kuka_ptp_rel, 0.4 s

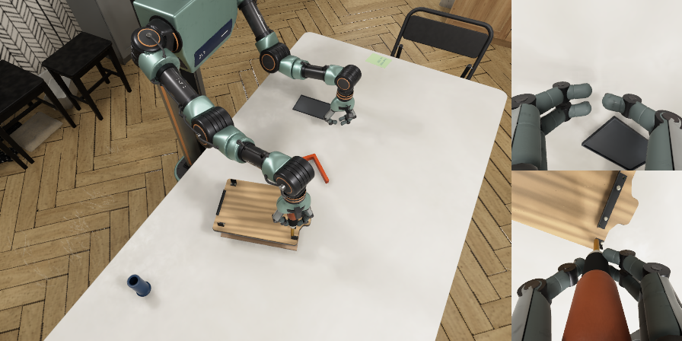R joints 66 17 43 8 -108 -57, 670 -406 200, 2 1 -100, 71 70 2, 18, tips 0 -20 145, 12 15 146, -12 16 146. L joints 36 -13 68 -11 -105 47, 594 136 41, 0 0 -100, -75 -67 0, 11, tips 0 15 130, 12 -13 131, -12 -13 131. Torso joints 671. Base. Camera 838 -795 1088, -33 45 -83, 85 52 -5

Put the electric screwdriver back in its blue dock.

R: PTP_REL {A1 -0.18, A2 -0.09, A3 -1.07, A4 -0.03, A5 1.17, A6 -0.07}
R: GRIP(3.4)
L: PTP_REL {A1 0.24, A2 0.02, A3 -0.49, A4 0.04, A5 0.18, A6 0.09}
L: GRIP(10.4)
